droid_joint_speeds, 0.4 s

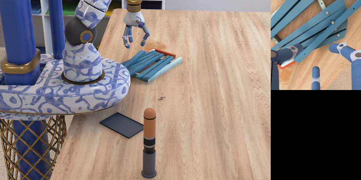R joints -33 33 43 115 -32 44 -79, 219 380 126, 0 0 -100, -99 12 0, 60, tips 0 -38 146, 33 19 147, -33 19 147. Torso joints 521. Base. Camera 354 -1466 903, -6 87 -48, 100 7 0

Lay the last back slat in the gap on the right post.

[-0.27, -0.06, -0.34, -0.07, 0.27, -0.05, 1.17, 0.58, 0.000, 0.000, 0.000, 0.000, 0.000, 0.000, 0.000, 0.000, 0.000, 0.000, 0.000, 0.000, 0.000]
